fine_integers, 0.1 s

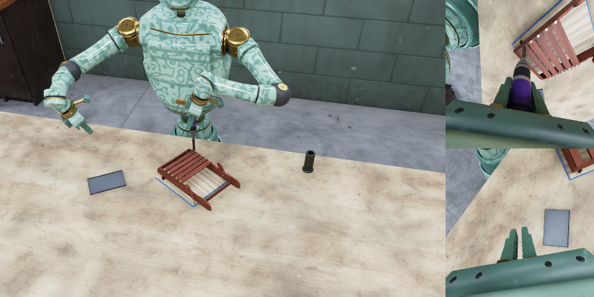R 482 -293 191, -32 27 -91, 65 76 0, 9. L 381 105 212, 3 -35 -93, 100 8 0, 32. Base. Camera 1659 533 1214, -74 -17 -65, -22 98 0
48232,-29261,19146,-9485,-25534,-2044,946,38107,10538,21197,19310,20958,-3501,3157,0,0,0

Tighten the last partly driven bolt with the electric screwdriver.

48229,-29251,19151,-9485,-25534,-2042,973,37938,10536,21155,19325,20966,-3457,48,1,0,0
